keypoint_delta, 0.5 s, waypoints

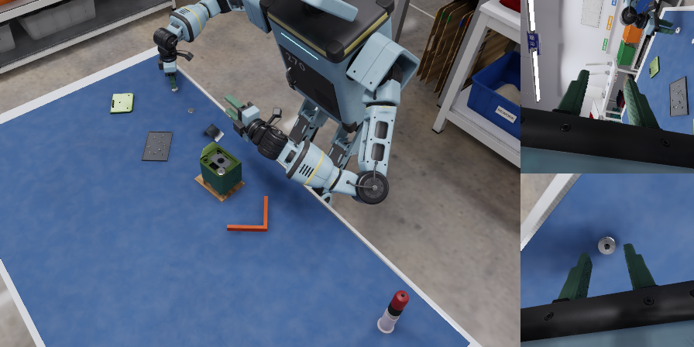R -352 1286 1516, 1 100 0, 15 0 -99, 42. L -88 1000 1071, -63 0 78, 0 100 0, 45. Base. Camera 1329, 1 78 63, 100 -1 0

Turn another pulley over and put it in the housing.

R501527500499499492496499509 L500500500 B500500500
